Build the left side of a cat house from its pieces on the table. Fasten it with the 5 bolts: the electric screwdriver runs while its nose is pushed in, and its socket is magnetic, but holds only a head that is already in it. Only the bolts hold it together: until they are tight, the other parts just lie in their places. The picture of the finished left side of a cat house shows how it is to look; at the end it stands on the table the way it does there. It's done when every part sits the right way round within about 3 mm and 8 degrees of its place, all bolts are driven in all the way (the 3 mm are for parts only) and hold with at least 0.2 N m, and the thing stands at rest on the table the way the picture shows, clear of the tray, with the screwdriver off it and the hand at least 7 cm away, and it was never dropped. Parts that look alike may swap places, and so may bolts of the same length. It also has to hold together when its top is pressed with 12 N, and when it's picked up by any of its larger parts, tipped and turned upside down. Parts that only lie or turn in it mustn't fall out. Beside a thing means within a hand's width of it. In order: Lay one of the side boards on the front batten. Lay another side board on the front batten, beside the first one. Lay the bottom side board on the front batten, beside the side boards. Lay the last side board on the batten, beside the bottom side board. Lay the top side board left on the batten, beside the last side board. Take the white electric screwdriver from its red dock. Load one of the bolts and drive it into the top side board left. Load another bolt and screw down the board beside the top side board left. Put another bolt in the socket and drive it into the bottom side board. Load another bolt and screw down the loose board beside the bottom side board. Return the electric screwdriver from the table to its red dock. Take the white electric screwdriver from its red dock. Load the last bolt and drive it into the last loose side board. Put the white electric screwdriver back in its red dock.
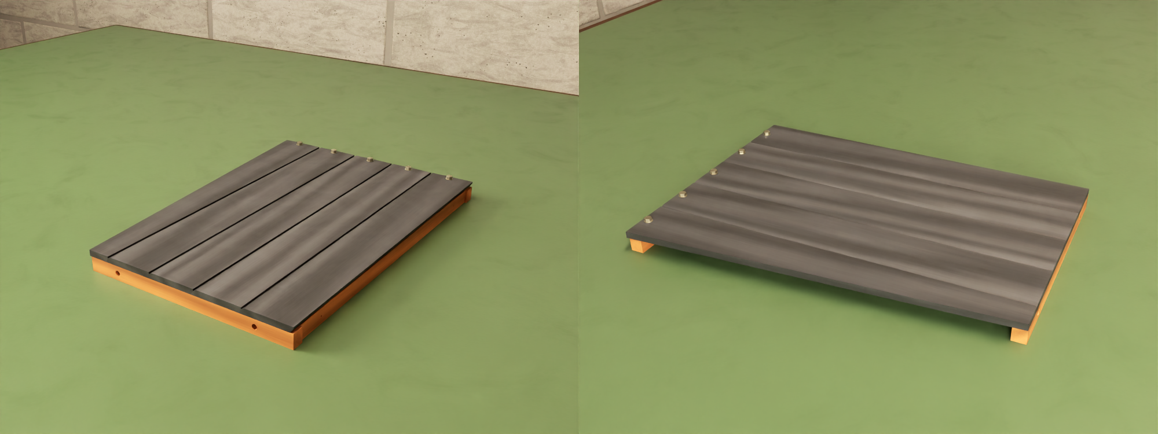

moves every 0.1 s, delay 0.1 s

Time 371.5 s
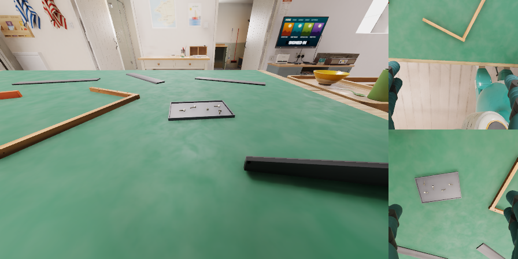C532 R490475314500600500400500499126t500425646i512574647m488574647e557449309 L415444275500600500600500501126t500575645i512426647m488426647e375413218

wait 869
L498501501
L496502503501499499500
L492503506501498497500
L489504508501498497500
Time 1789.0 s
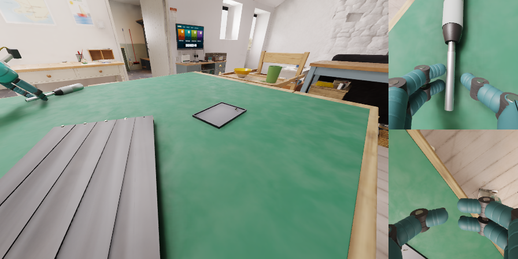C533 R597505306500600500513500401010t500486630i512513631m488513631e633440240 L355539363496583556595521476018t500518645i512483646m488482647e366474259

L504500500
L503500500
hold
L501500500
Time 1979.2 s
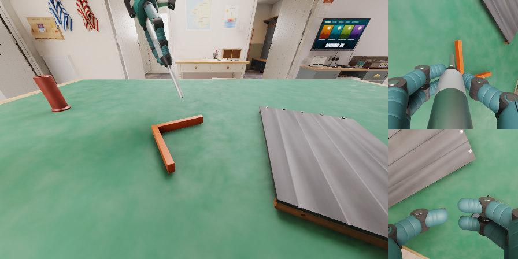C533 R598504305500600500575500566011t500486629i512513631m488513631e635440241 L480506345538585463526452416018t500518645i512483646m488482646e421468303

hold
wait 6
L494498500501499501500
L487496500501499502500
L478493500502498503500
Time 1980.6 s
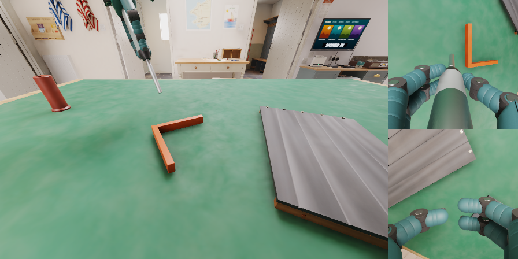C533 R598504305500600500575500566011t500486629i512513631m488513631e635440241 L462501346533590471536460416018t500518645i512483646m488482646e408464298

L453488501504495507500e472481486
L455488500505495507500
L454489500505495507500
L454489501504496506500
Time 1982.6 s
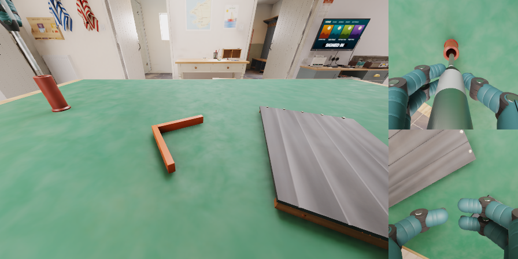C533 R598504305500600500575500566011t500486629i512513631m488513631e635440241 L390487348502600499565498424018t500518645i512483646m488482646e381450277

hold
hold
hold
hold
hold
hold
Lm500525489
hold
hold
L500499500
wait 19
L501503500
L501510501500500502500
L501518501
L501524501500500501500e497506498
L500526501m500525488
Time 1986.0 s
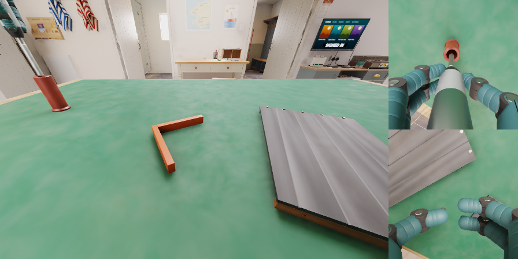C533 R598504305500600500575500566011t500486629i512513631m488513631e635440241 L390493348500600499565499424018t500518645i512483646m488482646e380452277

L500527500
L501528499
L500526499
L499522499
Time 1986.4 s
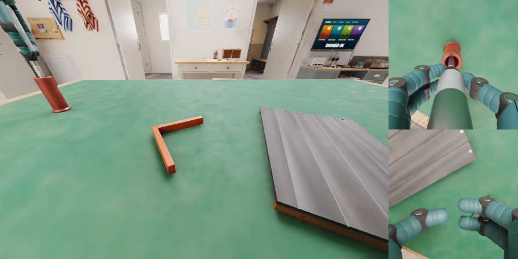C533 R598505305500600500575500566011t500486629i512513631m488513631e635440241 L391506348500600499565499424018t500518645i512483646m488482646e379457275

L500517499
L500510500
hold
L500500500
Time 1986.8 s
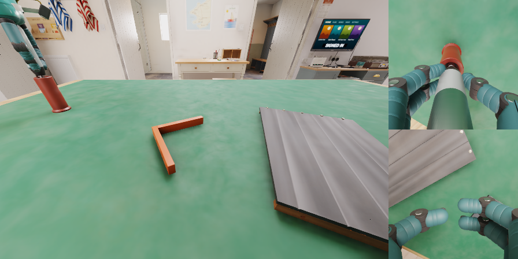C533 R598505305500600500575500566011t500486629i512513631m488513631e635440241 L390512348500600499565499424018t500518645i512483646m488482646e378459275

hold
hold
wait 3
L500502500
L500504500
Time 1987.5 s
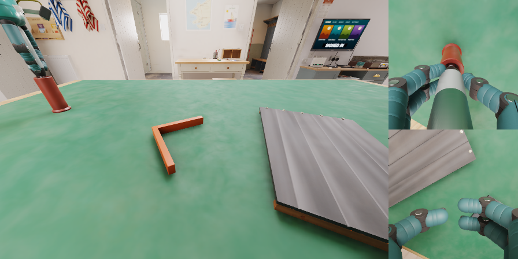C533 R598505305500600500575500566011t500486629i512513631m488513631e635440241 L390513348500600499565499424018t500518645i512483646m488482646e378459275

L500505500
L500504500
L500504500
L500504500
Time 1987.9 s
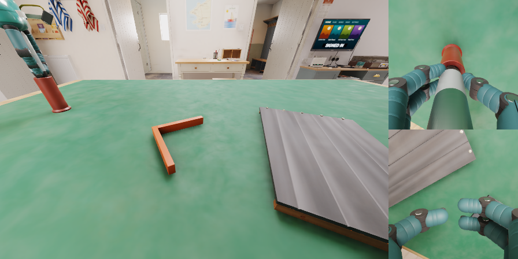C533 R598505305500600500575500566011t500486629i512513631m488513631e635440241 L390515348500600499565499424018t500518645i512483646m488482646e378460275

L500504500
L500503500
L500499500
hold
hold
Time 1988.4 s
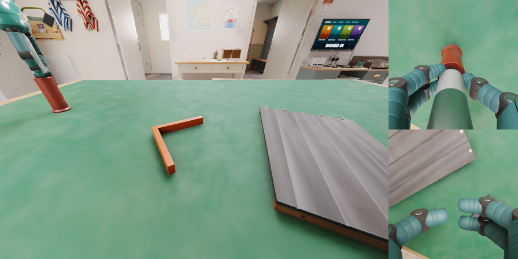C533 R598505305500600500575500566011t500486629i512513631m488513631e635440241 L390516348500600499565499424018t500518645i512483646m488482646e378460275

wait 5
L500500500t500476488i500518492m500522490
Lt500490496i500508497m500509497
Lt500501500i500499500m500499500
Lt500502500i500498500m500498500
Lt500503500i500497500m500497500
Lt500503500i500497500m500497500
Lt500510500i500490500m500490500
Lt500513500i500486500m500487500
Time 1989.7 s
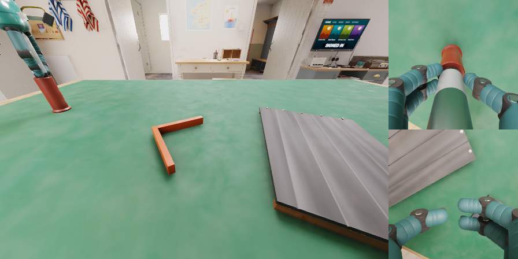C533 R598505305500600500575500566011t500486629i512513631m488513631e635440241 L390515348500600499565500424030t500524646i512477647m488476647e378460275

Lt500511500i500489500m500490500
hold
hold
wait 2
L499495500
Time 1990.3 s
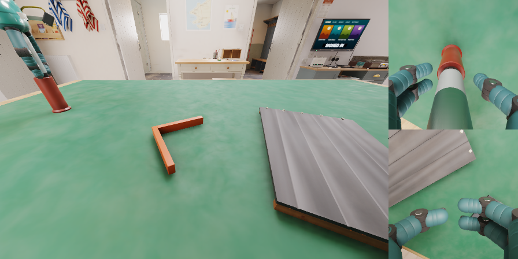C533 R598505305500600500575500566011t500486629i512513631m488513631e635440241 L390515348500600499565500424051t500535646i512466647m488466647e378460275

L499487500
L500475500
L501466500
L500459499
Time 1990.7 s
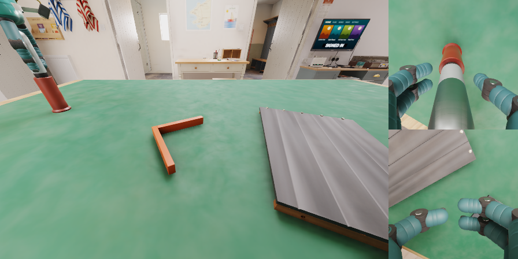C533 R598505305500600500575500566011t500486629i512513631m488513631e635440241 L390508348500600499565500424051t500535646i512466647m488466647e379457275

L500454499
L500456500
L501462500
L501472500
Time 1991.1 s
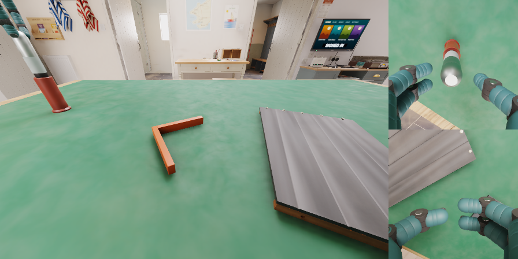C533 R598505305500600500575500566011t500486629i512513631m488513631e635440241 L390489348500600500565500424051t500535646i512466647m488466647e381450277

L500481500
L500490499
hold
L500499500
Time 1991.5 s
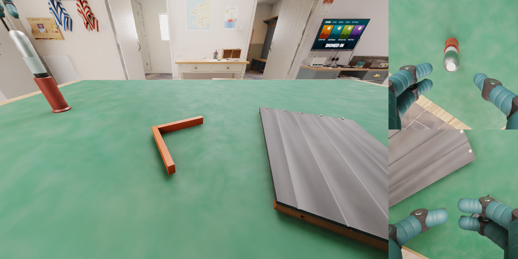C533 R598505305500600500575500566011t500486629i512513631m488513631e635440241 L391482348500600499565499424051t500535646i512466647m488466647e382448278

hold
hold
hold
hold
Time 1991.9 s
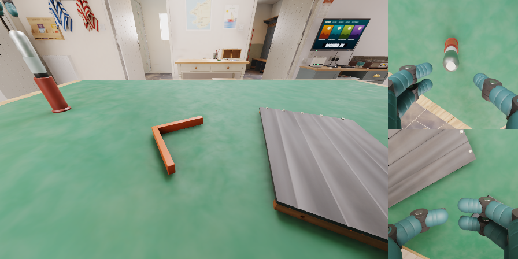C533 R598505305500600500575500566011t500486629i512513631m488513631e635440241 L390482348500600499565499424051t500535646i512466647m488466647e382448278

hold
hold
hold
hold
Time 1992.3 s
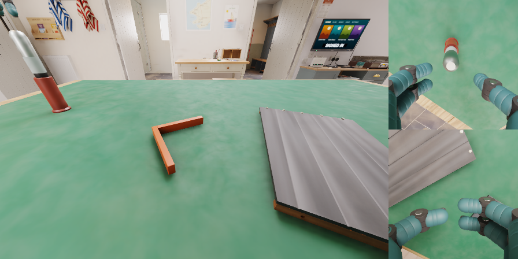C533 R598505305500600500575500566011t500486629i512513631m488513631e635440241 L391482348500600499565499424051t500535646i512466647m488466647e382448278

done
